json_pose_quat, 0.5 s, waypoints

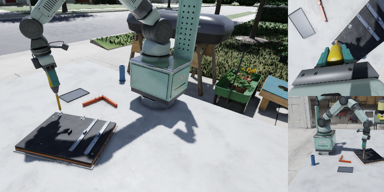R 448 -243 194, -14 4 -99, 23 97 0, 39. Camera 778 489 527, -70 -53 -48, -61 79 3
{"arm": {"position": [0.448, -0.243, 0.194], "rotation": [0.072, -0.117, -0.991, -0.009], "gripper": 0.039}}

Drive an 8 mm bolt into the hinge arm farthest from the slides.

{"arm": {"position": [0.450, -0.243, 0.185], "rotation": [0.070, -0.117, -0.991, -0.010], "gripper": 0.030}}
